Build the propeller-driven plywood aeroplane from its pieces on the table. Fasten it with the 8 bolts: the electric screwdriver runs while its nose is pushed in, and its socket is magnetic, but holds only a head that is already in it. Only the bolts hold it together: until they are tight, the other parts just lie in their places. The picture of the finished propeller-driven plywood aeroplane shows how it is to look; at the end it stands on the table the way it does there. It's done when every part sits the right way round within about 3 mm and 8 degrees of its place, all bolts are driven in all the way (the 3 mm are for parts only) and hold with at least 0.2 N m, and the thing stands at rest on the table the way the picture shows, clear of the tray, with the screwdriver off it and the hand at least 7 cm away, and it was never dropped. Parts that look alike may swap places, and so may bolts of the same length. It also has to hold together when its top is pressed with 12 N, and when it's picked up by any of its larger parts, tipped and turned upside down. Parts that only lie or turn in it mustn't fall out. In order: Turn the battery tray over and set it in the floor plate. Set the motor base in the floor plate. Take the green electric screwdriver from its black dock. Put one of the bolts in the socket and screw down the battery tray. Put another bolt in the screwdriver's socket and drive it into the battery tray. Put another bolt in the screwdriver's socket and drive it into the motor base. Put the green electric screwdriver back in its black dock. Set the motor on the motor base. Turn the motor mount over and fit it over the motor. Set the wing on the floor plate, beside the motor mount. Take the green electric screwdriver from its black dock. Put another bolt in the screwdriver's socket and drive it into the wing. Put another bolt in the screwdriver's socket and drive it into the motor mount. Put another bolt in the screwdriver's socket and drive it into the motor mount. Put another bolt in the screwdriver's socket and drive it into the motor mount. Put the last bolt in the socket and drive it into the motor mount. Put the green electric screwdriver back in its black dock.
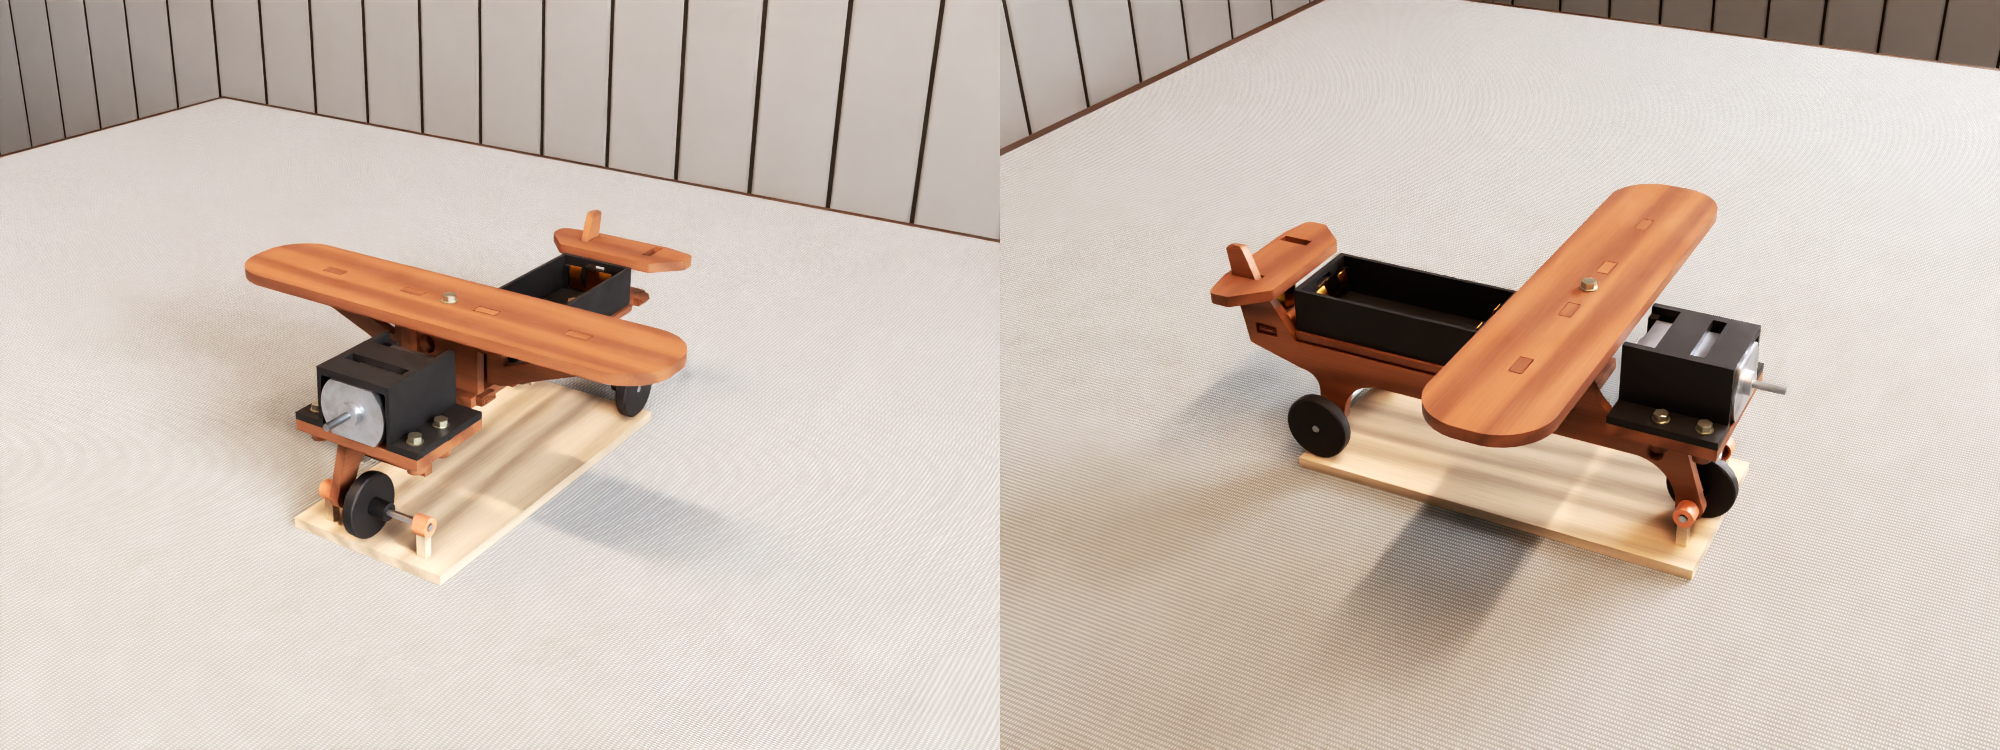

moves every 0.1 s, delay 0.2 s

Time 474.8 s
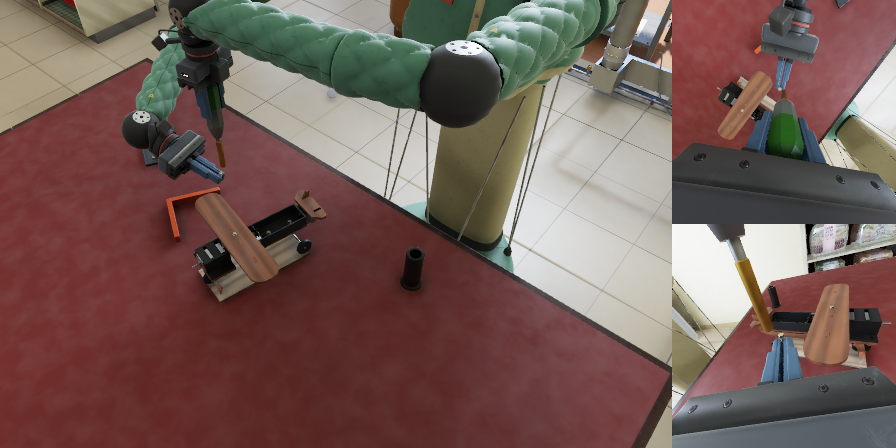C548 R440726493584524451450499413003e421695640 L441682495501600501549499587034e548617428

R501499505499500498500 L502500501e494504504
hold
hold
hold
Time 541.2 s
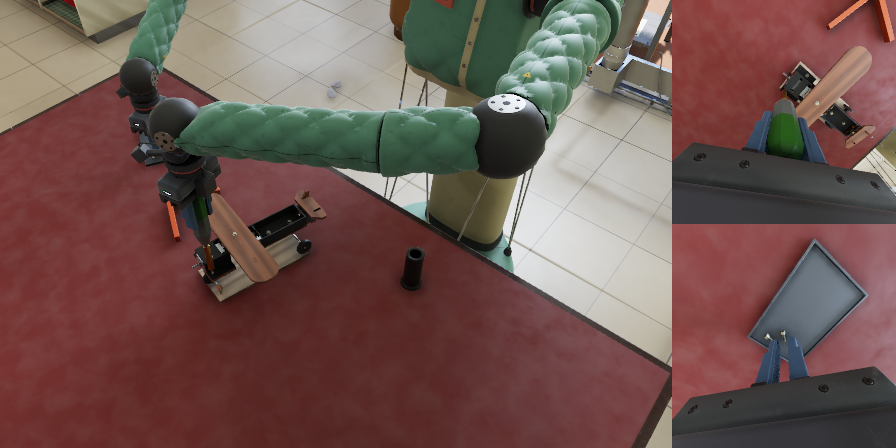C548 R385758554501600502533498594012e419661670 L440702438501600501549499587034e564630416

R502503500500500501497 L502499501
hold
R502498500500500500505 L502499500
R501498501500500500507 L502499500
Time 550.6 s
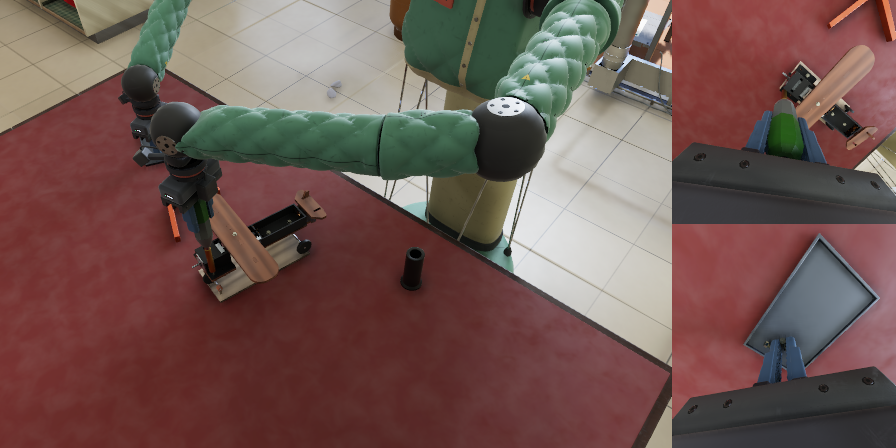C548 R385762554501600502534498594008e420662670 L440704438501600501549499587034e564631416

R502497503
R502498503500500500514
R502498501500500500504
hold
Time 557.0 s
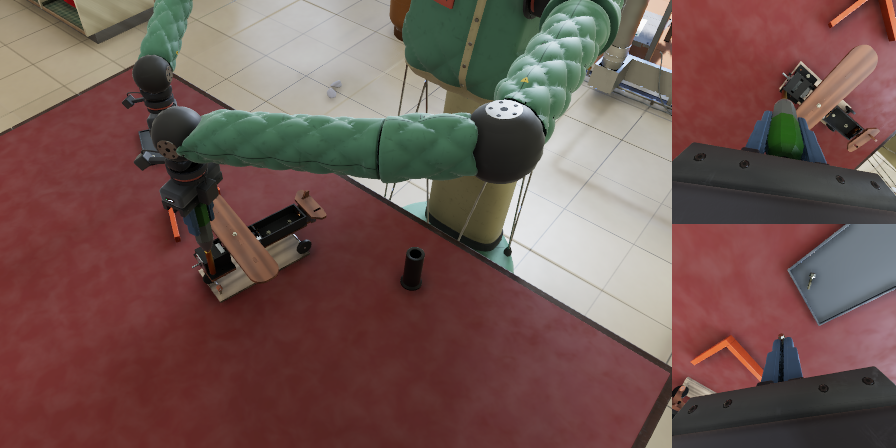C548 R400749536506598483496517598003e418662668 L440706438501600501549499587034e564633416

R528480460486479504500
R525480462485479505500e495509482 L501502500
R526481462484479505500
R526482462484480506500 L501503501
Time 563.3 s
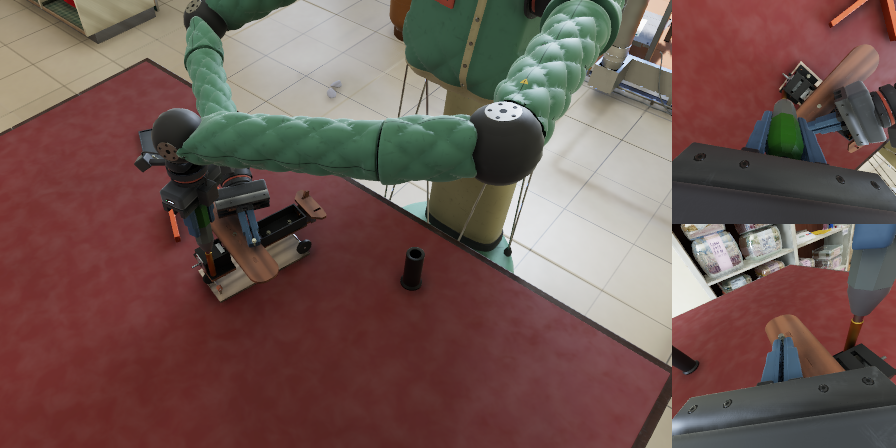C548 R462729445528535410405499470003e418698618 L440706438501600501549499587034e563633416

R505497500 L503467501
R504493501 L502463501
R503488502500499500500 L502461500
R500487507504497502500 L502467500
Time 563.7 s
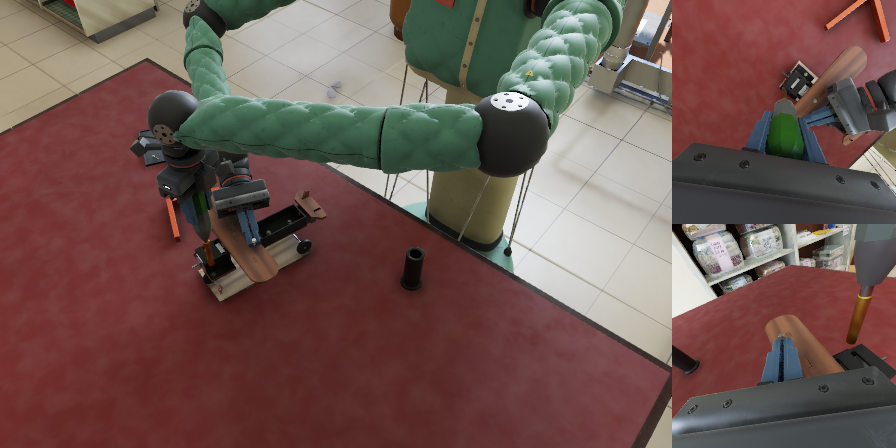C548 R462729445529534411405499469003e418697618 L440697438501600501549499587034e564628416

R498490513509494504500e485466495 L502476500
R494496521514489506500 L501487500
R491501528518485508500
R489503533520482509500
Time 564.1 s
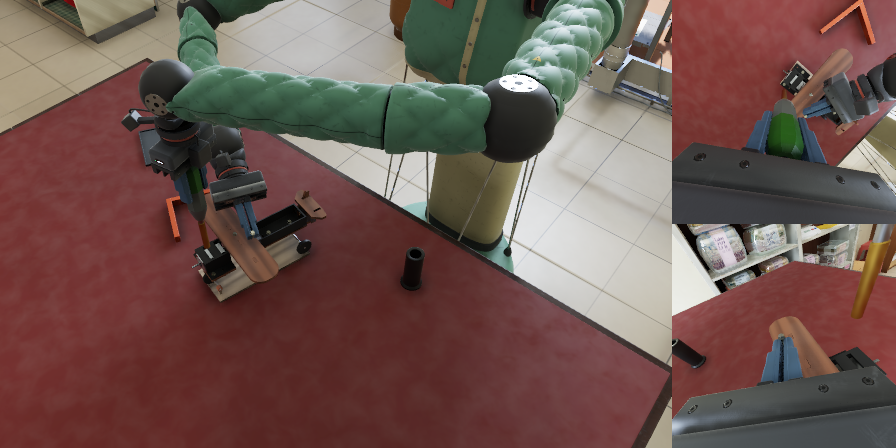C548 R461725448532540414406498465003e415689619 L440684438501600501549499587034e565621416

R489504535521480509500
R487503537520480507500 L502497501
R487503538518481505500 L503497503
R487501535511483500500 L502497511
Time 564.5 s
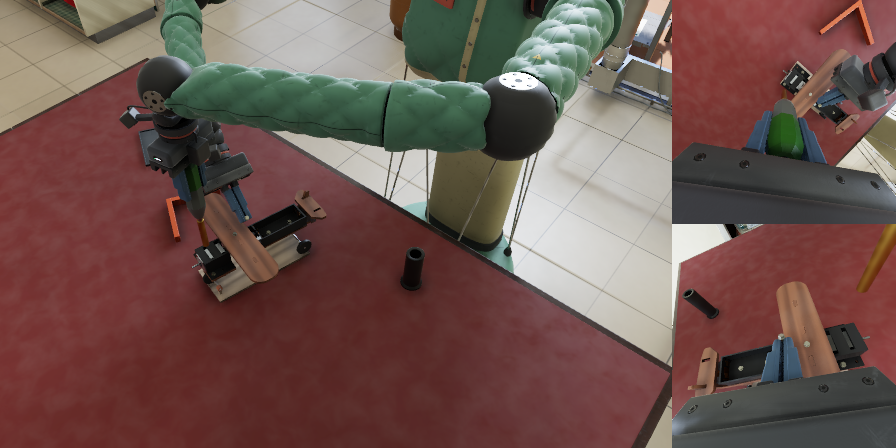C548 R456727462544566439419500442003e410675620 L440683438501600501549499587034e565621416

R488498532503485494500 L502497520
R489497531493488488500 L502496530
R491496530485492483500 L503495538
R490497529481494479500 L504495544
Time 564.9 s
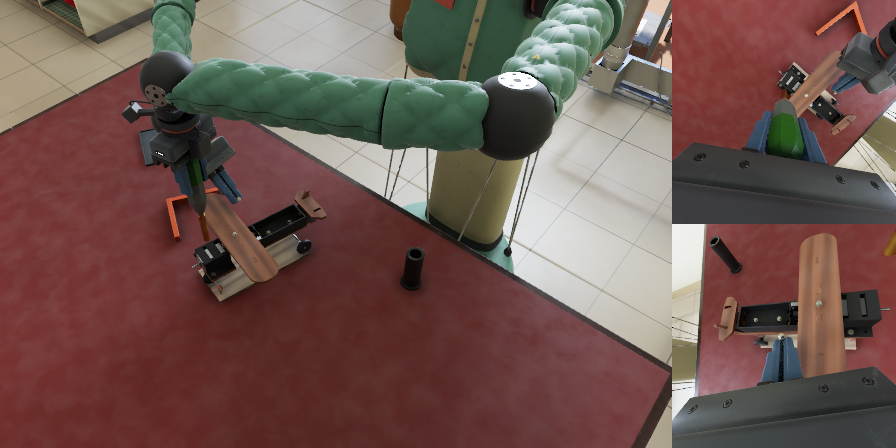C548 R450728478556574462436510424003e409672624 L440683443501600501549499587034e564621417

R489498528480495478500 L504495545e484499511
R488500526481497480500e514528520 L504495543
R489500523482498482500 L503495542
R493500517487498486500 L503495540
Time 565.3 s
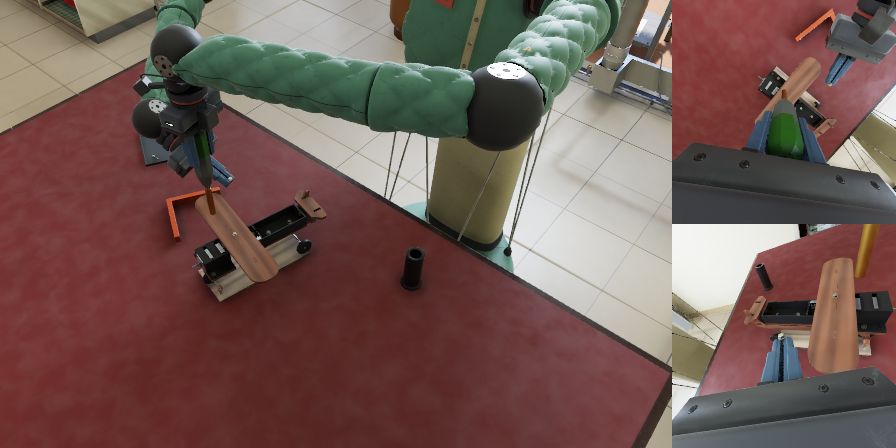C548 R445726490578544454447506415003e414681640 L441682461501600500549499587034e561619419

R497502511492499491500 L503498542
R500500505496500496500 L503498543
R501499502 L503499542
L503500537
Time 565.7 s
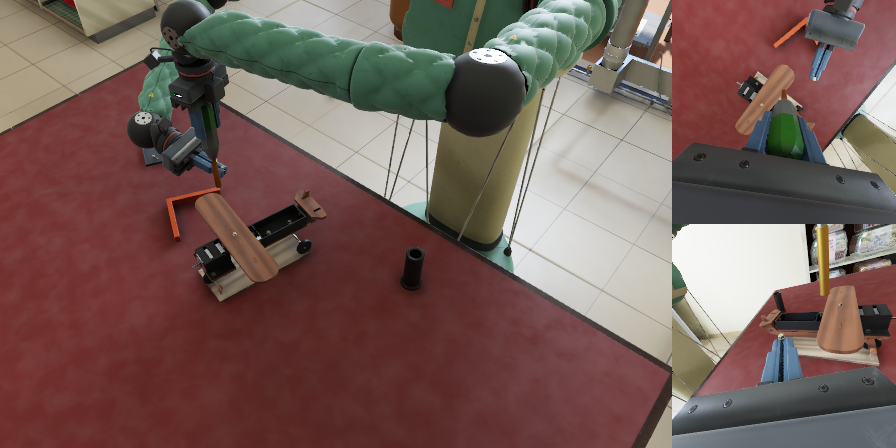C548 R440727498585516450450500414003e419688646 L441681480501600501549499587034e554617424

L502502528
L501503516
L502503506
L502501501
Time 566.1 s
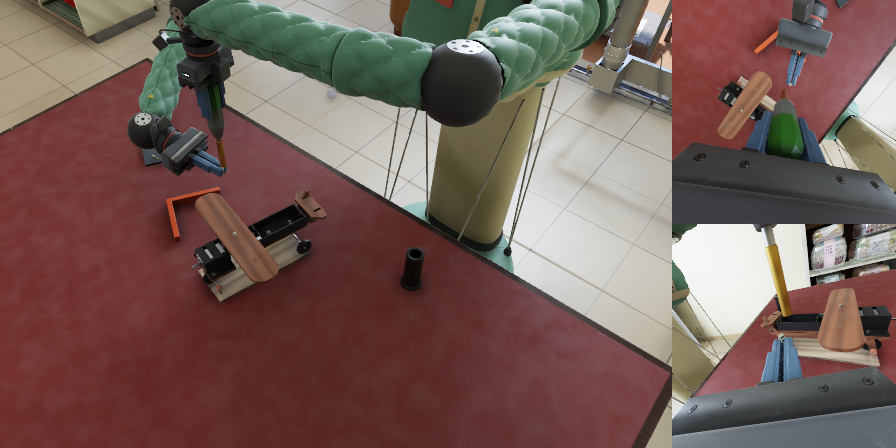C548 R440727499585515450449499414003e419689647 L442682495501600501549499587034e548617429

hold
hold
hold
hold
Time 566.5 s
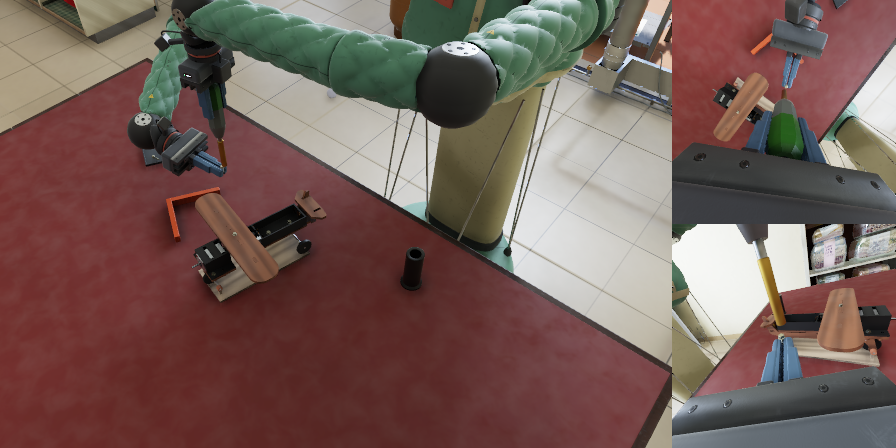C548 R440727499585515450449499414003e419689647 L442684497501600501549499587034e547617429

hold
hold
hold
hold
L502497501
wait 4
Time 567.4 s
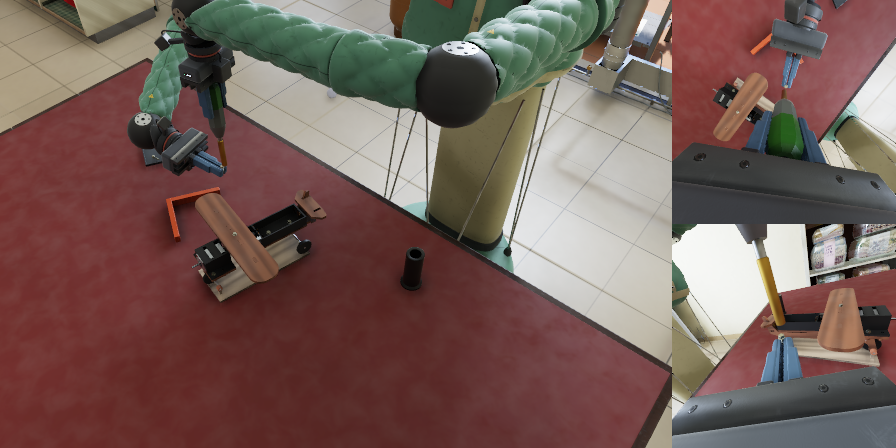C548 R440727499585515450449499414003e419689647 L442684497501600501549499587033e547617429

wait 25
R502498500
R503497499
R504495497499499501500
R505494496
R505495496
R504495498
R503495499
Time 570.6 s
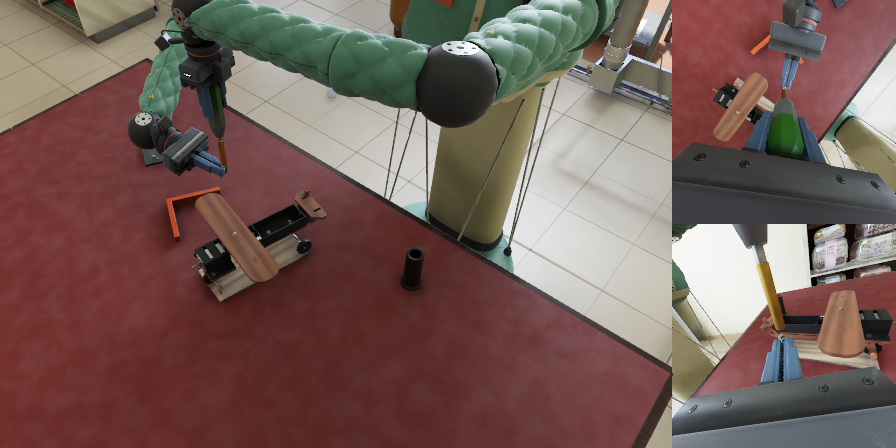C548 R441725497585515450450498413003e419689646 L442684497501600501549499587033e547617429

hold
hold
hold
hold
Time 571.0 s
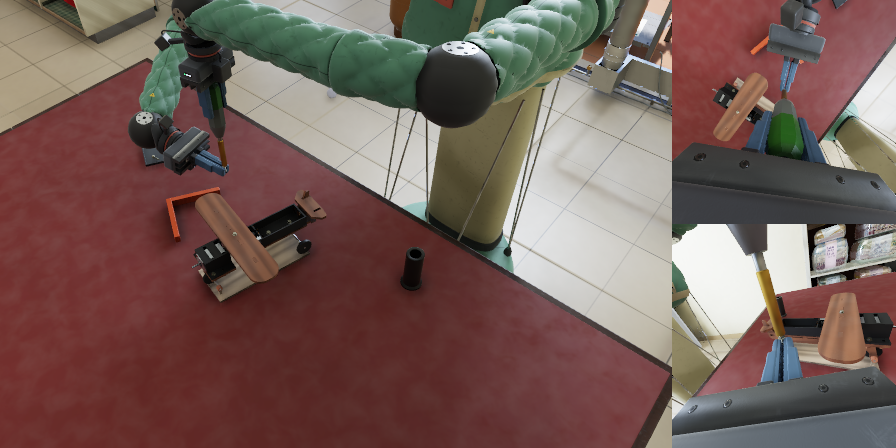C548 R442724497585515450450498413003e419689645 L442684497501600501549499587033e547617429

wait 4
R501498500500501501500
R502497499
hold
R501497500
hold
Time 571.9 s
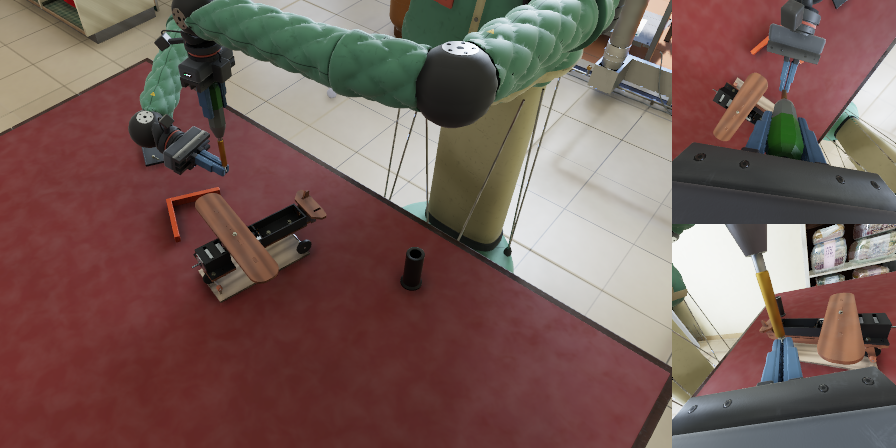C548 R442724496585516450449498414003e419689646 L442684497501600501549499587033e547617429

hold
R501497501
R500497500
hold
R502498499
R503498500499500499500
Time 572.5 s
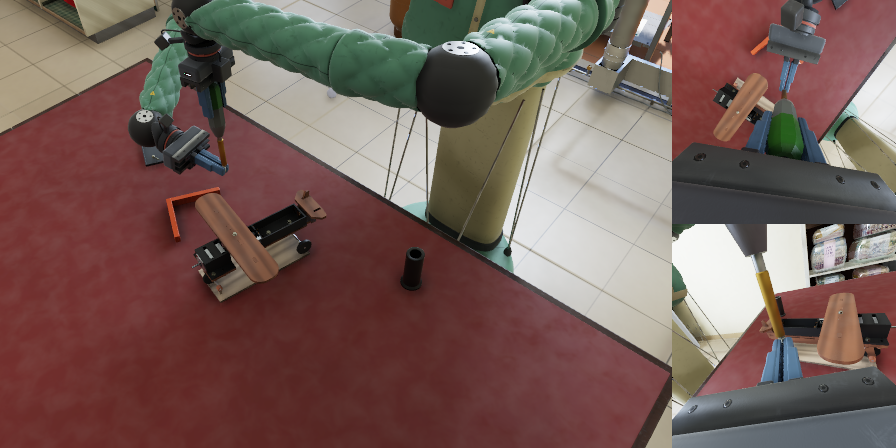C548 R442724497585516450449498414003e419689646 L442684497501600501549499587033e547617429

R503498502
R501497502
R500497502 L501498500500497500500
R500497501 L502498500500479500500
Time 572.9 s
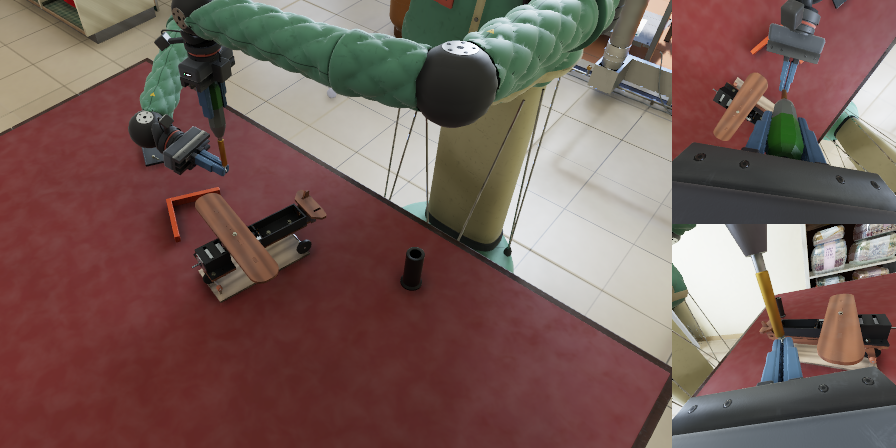C548 R442724497585515450449498414003e419689646 L442684497501600501549499587033e547617429

R501497499 L502499500500460500500
R502496499 L502498501500451500500
L502499501500450500500
L502499501500451500500e494494506
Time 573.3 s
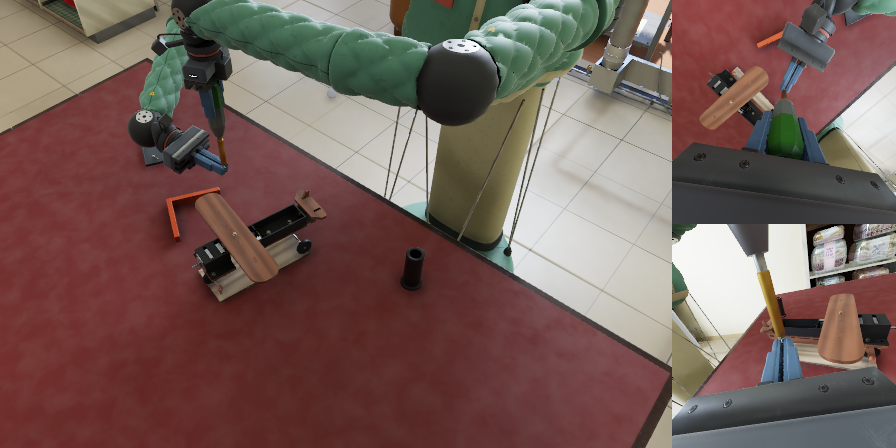C548 R442724497585515450449498414003e419689646 L442684497500600502520498598034e547616429

L501498501500455500500
R501496500 L502498501499478500500
R501497500 L502498501499502500500
L502498500500511500500
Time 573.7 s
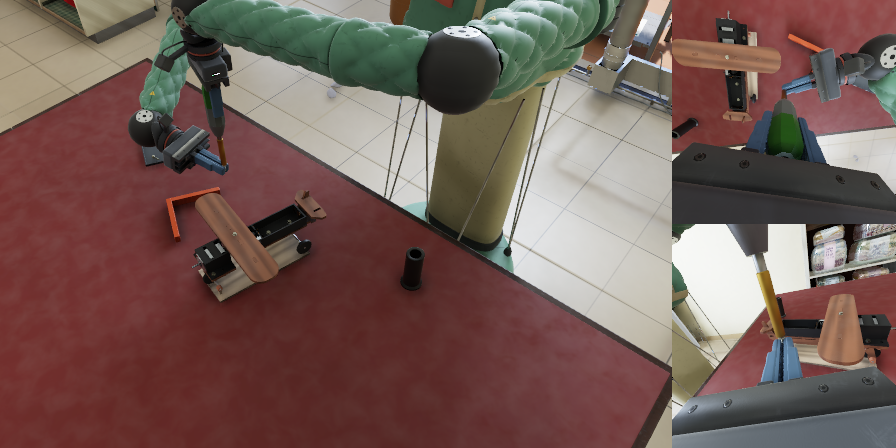C548 R442723497585515450449498414003e419689646 L442683498499600501448498585034e547612430

L501498500501511500500
R501497500
L502499500500502500500
L502499501
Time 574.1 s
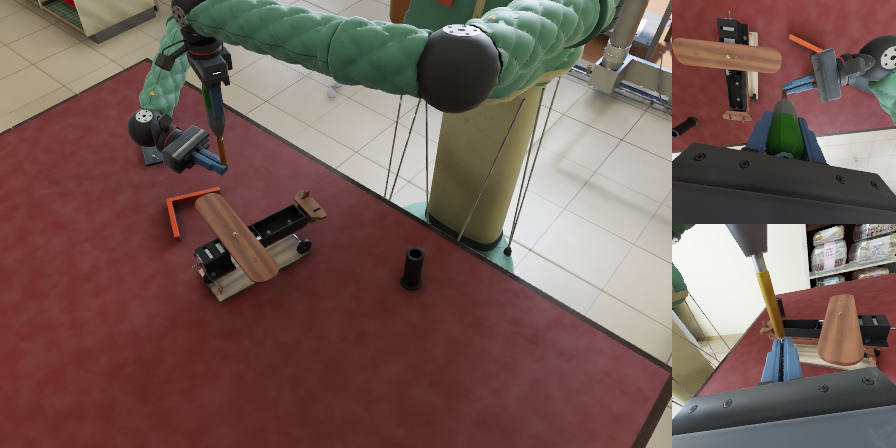C548 R442723497585515450449498414003e419689646 L442683498499600501456499590033e547612430

hold
hold
hold
hold
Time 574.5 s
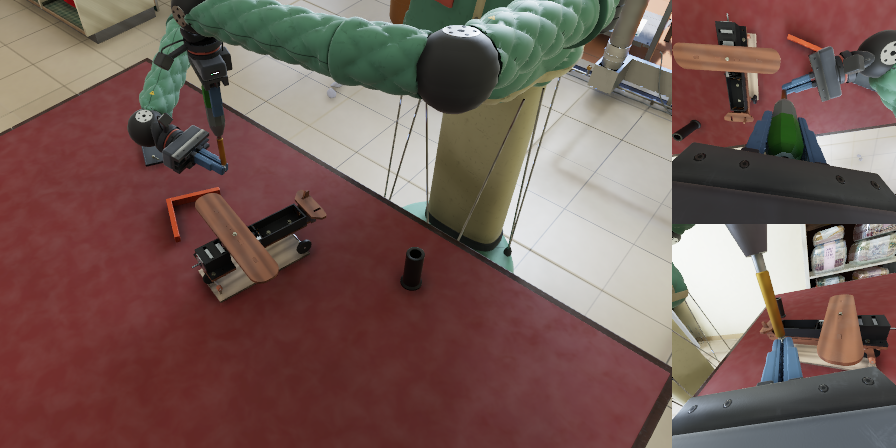C548 R442723497585515450449498414003e419688646 L442683498499600501457499590033e547612430

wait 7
L502499500500505500500
L502499500500523500500
L502499500500541500500
L502500500500549500500
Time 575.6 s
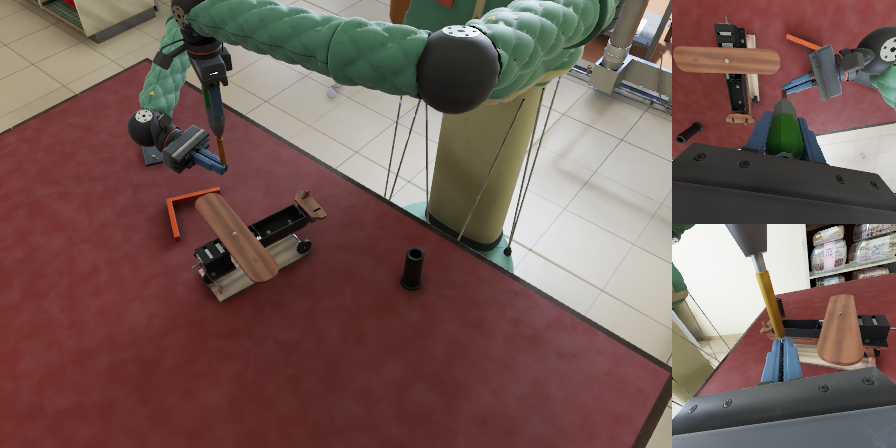C548 R442723497585515450449498414003e419688646 L442683498499600501465499594033e547612430

L502500500501551500500
L502500500501550500500
L502500500500545499500
L502499501500520499500
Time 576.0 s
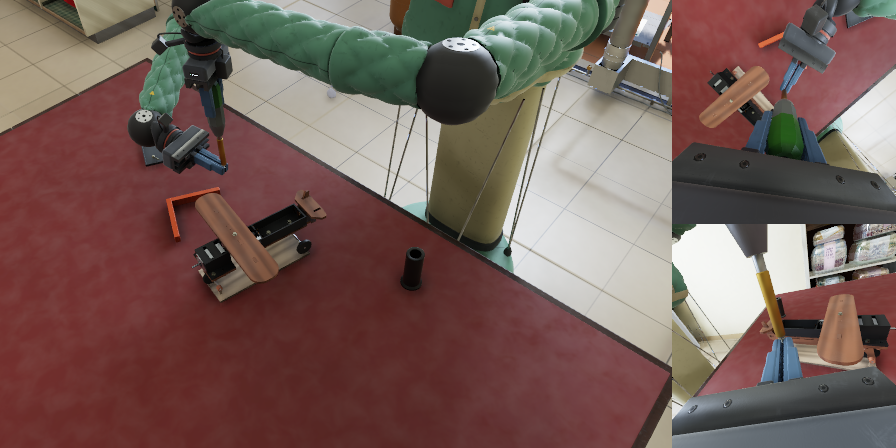C548 R442723497585516450449498414003e419688646 L442683497500600501545499589033e547617429

L502498501501497499500
L503498501501489500500
L503499501501490500500
L502499501501494499500
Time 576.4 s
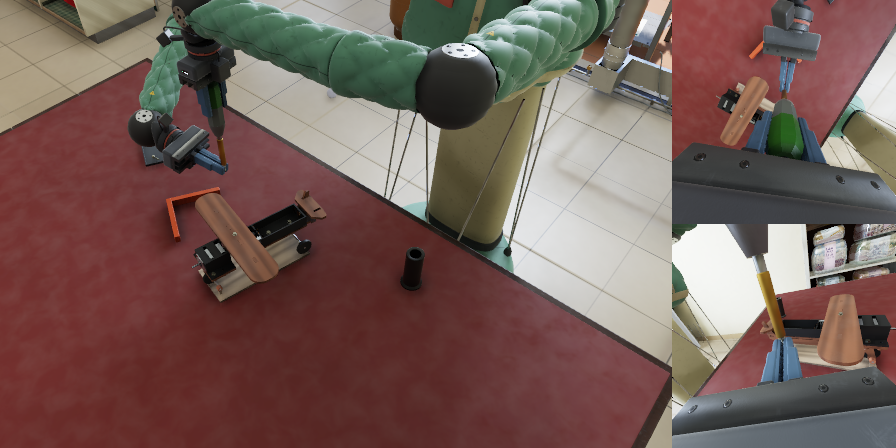C548 R442723497585515450450498414002e419688646 L441683497500600501555499583034e547618429

hold
hold
hold
hold
hold
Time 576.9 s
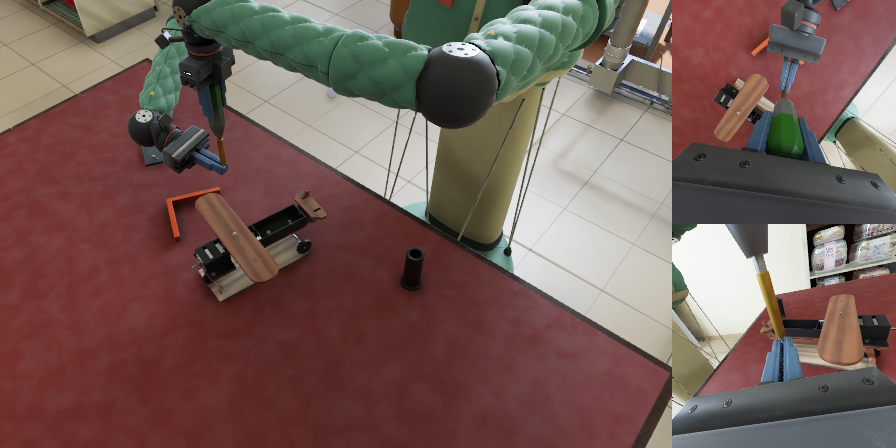C548 R442723497585516450450498414003e419689646 L442683497500600500549500587033e547618429

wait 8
R501498500
R501499499
R502500499
R502501500
L502497501
hold
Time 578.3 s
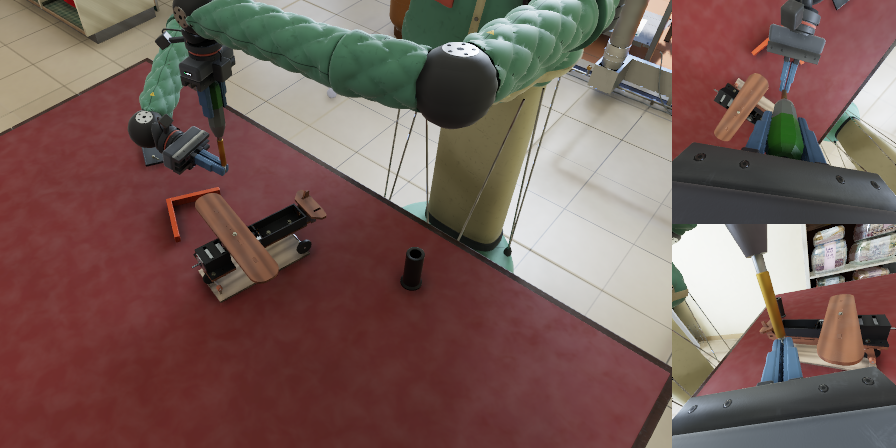C548 R442724496585515450450498414003e419689645 L442684497500600500549500587033e547618429

R502499500
hold
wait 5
R501498502501500501500
R501497503
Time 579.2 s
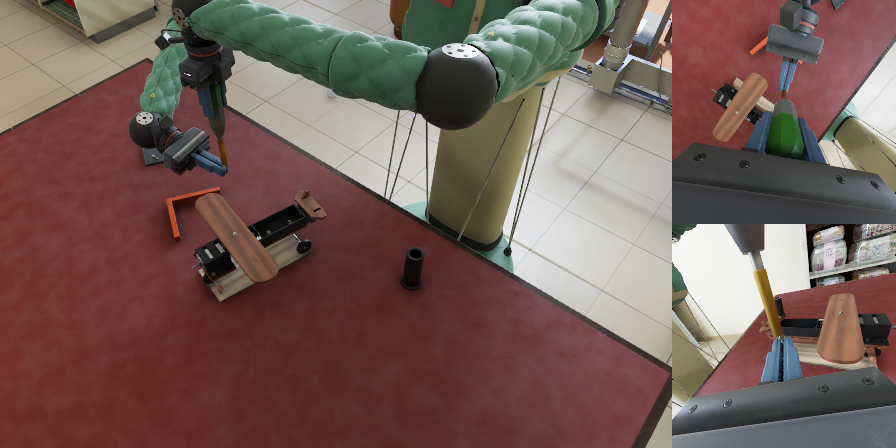C548 R442724496585515450449498414003e419689645 L442684497501600501549498587033e547618429

R501496503
hold
R500498500
hold
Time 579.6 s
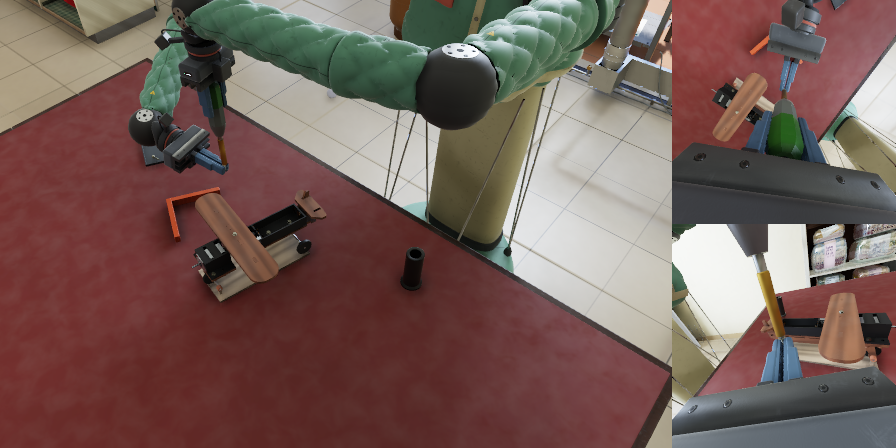C548 R442724497585516450449498414003e419688646 L442684497501600501549498587033e547618429

R501498499
R503498499
R504498501
R503498502
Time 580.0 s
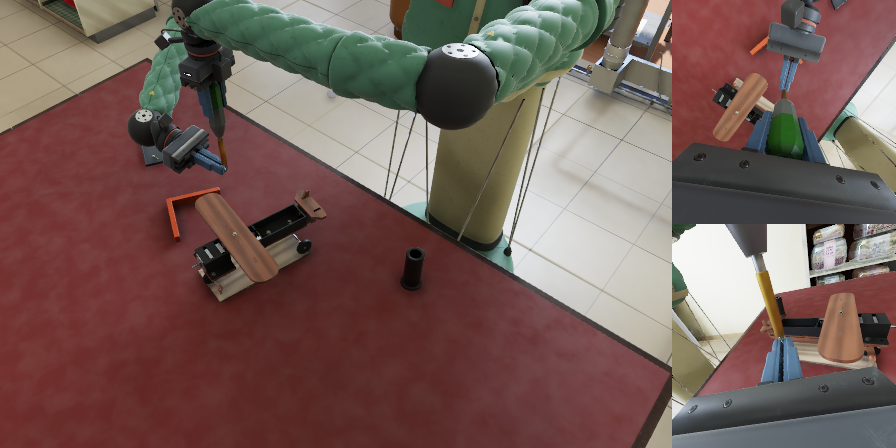C548 R442724497585516450449498414003e419688646 L442684497501600501549498587033e547618429

R501498502
R499498502
R500498500
R502498498 L502498500500497500500
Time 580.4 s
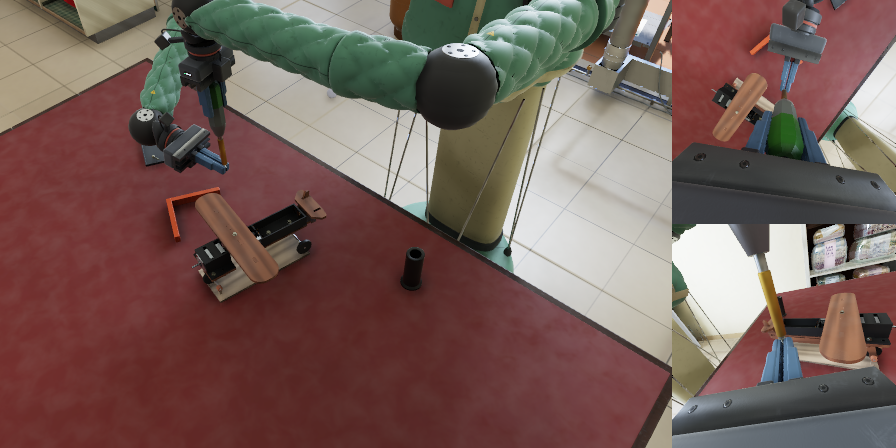C548 R442724498585516450449498414003e419688647 L442683497501600501549498587033e547618429

R503497498 L502498500500479500500e495498505
Re498501494 L501498501500460500500
L501498501499452500500
L502498501499450500500
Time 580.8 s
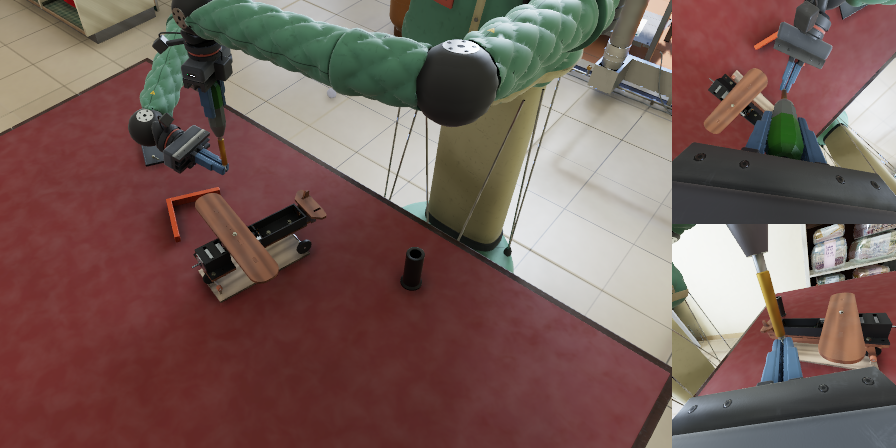C548 R442724497585516450449498414003e419689646 L442683497501600502529498596034e547617429

R501497500 L502498500500451500500
L501497500500455500500
L502498500499477500500
R502497500 L502498500499502500500
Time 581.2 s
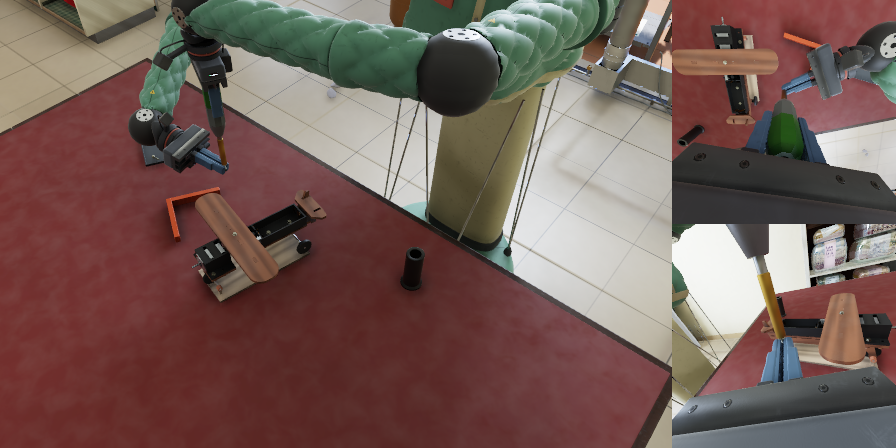C548 R442723497585516450449498414002e418687646 L442683498499600502448498586034e547612430

L502497499500511500500
L502497499500511500500
hold
L502498500499502500500
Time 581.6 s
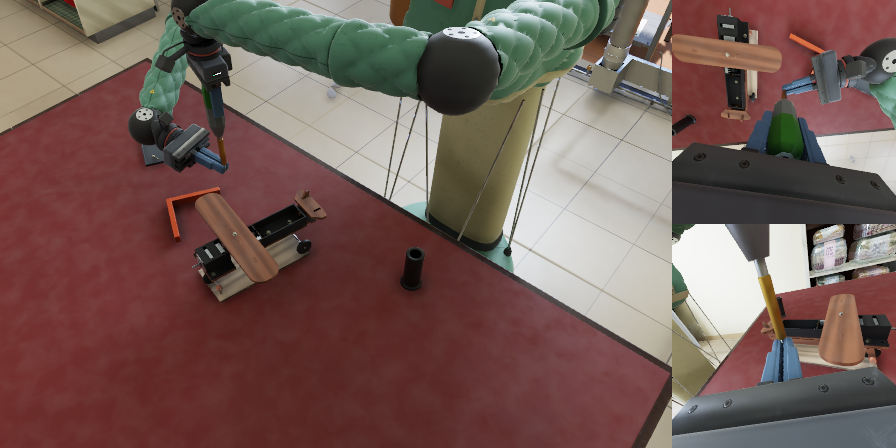C548 R442723497585516450449498414003e418687646 L442683498499600502454498589033e547613430

hold
hold
hold
hold
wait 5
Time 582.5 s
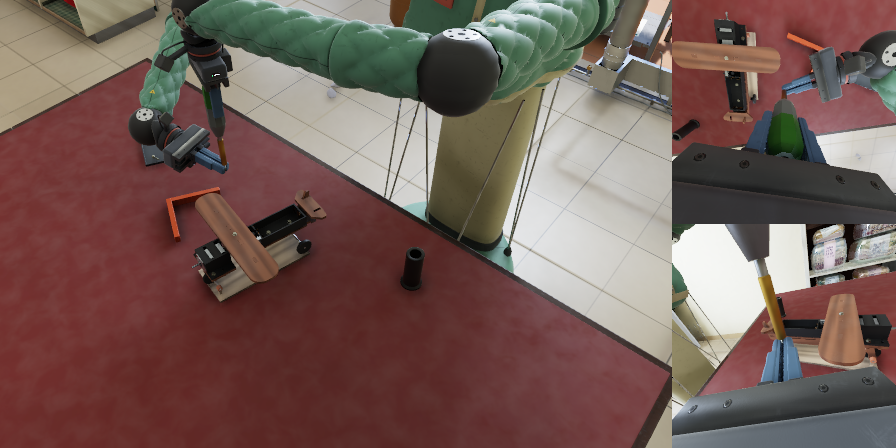C548 R442723497585516450449498414003e418687646 L442684498499600502457498590033e547613430

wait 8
R501499500500500500514
R501499500500500500509
hold
hold
R500498501
R498497503
R493497506501500500500 L502497498500501500500
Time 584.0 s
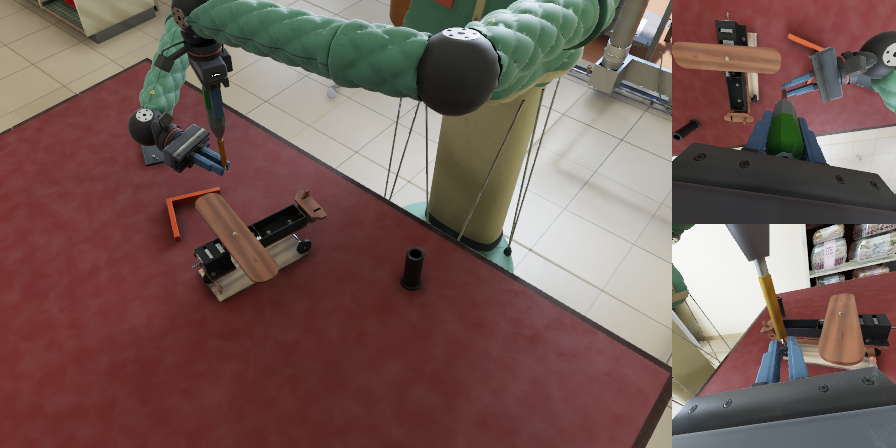C548 R442723497585516450449498414012e418688646 L442684498499600501457499590033e547613430

R487497510503501500500 L503497494500504500500
R483499513508502501500 L503498487500507500500
R480503516517504501500 L503499478500511500500
R479506518526506501500 L503499470500515500500
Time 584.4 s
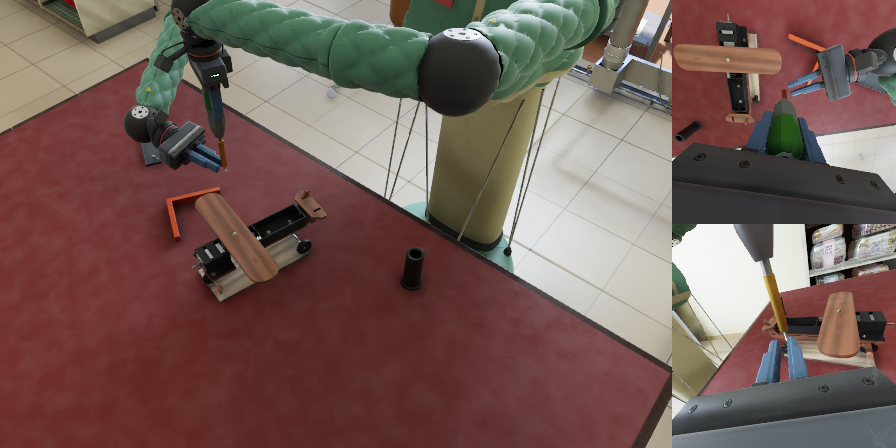C548 R438723500585517450449500414012e418686648 L442684497499600501459499591033e548613430

R479510521533509502500 L503500463500518500500
R481512522535512503500 L503500462500518501500
R480513523535514503500 L503500461500518501500
R478512524534516504500 L504500460500519500500
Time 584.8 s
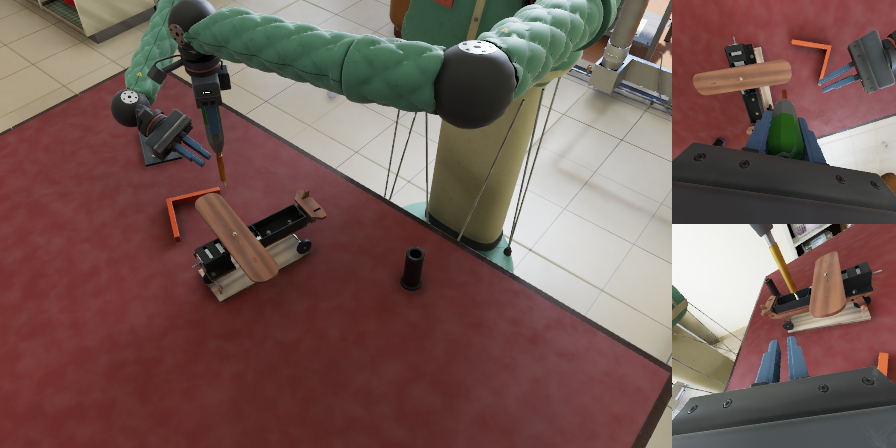C548 R427727509578540453439534428012e416673654 L443685482500600501484499599033e555616423

R477511524533519504500 L504499460500519500500
R476511524532521505500e497481502 L504498460500519500500
R476511524531523506500 L504499461500520500500
R476510524530525507500 L504500461500519500500
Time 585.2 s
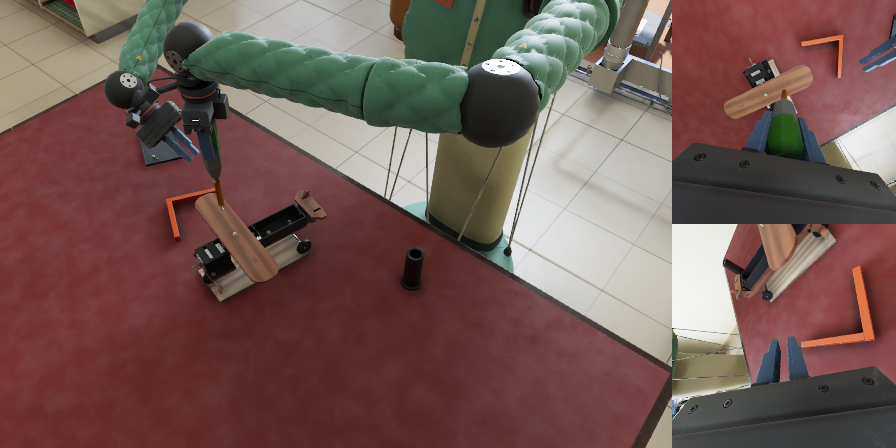C548 R418733518566564460425556465012e415666658 L444686466500600501509499600033e561619419

R477511525527526508500 L504501464500518500500
R476510525525528509500 L503503468500516500500
R475510525524529510500 L502507477500511500500
R474509525522530511500 L501512485499507501500
